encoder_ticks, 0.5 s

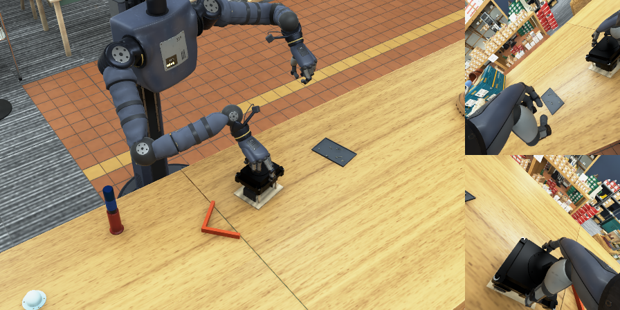R joints 51 25 -59 101 24 -86 61, 580 -75 115, 1 4 -100, 100 -4 1, 96, tips 15 -12 123, 24 106 124, 6 106 126, -10 40 64, -21 39 59. L joints 52 65 -37 122 66 -82 33, 497 271 263, 0 0 -100, -97 25 0, 8, tips 17 -30 106, 18 -64 108, 6 -43 74, -10 -40 66, -21 -39 60. Torso joints 679. Base. Camera 1391 -1172 1415, -48 56 -67, 76 64 -1
2627,2334,1373,3199,2324,1068,2742,96,15,-12,123,24,106,124,6,106,126,-10,40,64,-21,39,59,2642,2782,1627,3442,2795,1114,2419,8,17,-30,106,18,-64,108,6,-43,74,-10,-40,66,-21,-39,60,679,0,0,2048

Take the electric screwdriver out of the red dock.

2666,2333,1394,3221,2360,1018,2732,96,15,-12,123,23,106,124,6,106,126,-10,40,66,-21,39,59,2643,2782,1627,3441,2796,1112,2419,8,17,-31,106,18,-64,107,6,-43,74,-10,-40,66,-21,-39,60,678,0,0,2048
